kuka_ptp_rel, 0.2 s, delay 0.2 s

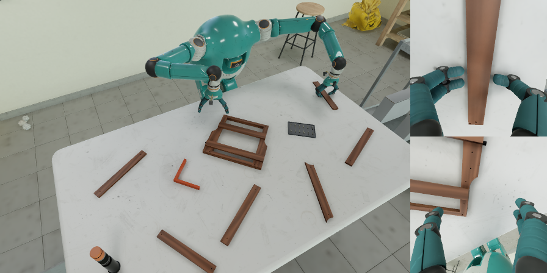R joints 98 93 -56 120 -77 93 -2, 440 -300 132, 0 0 -100, -57 -82 0, 126, tips 0 -75 146, 12 74 147, -12 74 147. L joints 102 91 -89 87 -79 70 92, 529 456 0, 0 0 -100, 28 96 0, 46, tips 0 32 130, 12 -31 131, -12 -31 131. Torso joints 353. Base. Camera 1285 -761 1065, -58 28 -77, 45 89 -1

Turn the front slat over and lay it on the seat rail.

R: PTP_REL {A1 0.02, A2 -0.07, A3 -0.01, A4 -0.04, A5 -0.02, A6 0.04, A7 0.03}
L: PTP_REL {A1 -0.17, A2 -0.11, A3 -0.02, A4 -0.13, A5 -0.01, A6 -0.18, A7 -0.06}
L: GRIP(37.1)
L: SET_thumb({thumb_x 0.0, thumb_y -3.2, thumb_z 0.0})
L: SET_index({index_x 0.0, index_y 2.0, index_z 0.0})
L: SET_middle({middle_x 0.0, middle_y 1.5, middle_z 0.0})
